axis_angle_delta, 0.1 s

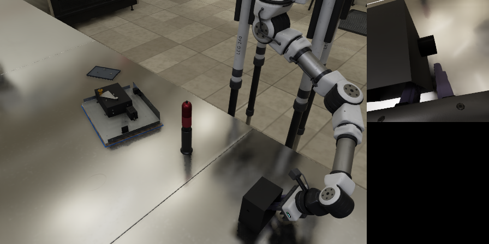R 684 242 32, -12 -70 -70, -99 17 0, 22. Base. Camera 1323 340 856, -64 -42 -64, -55 83 0

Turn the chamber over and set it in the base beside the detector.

position: 0.0 0.0 0.0; rotation: 0.56 -0.83 0.00 0.5; gripper: 0.0
base: 0.0 0.0 0.0
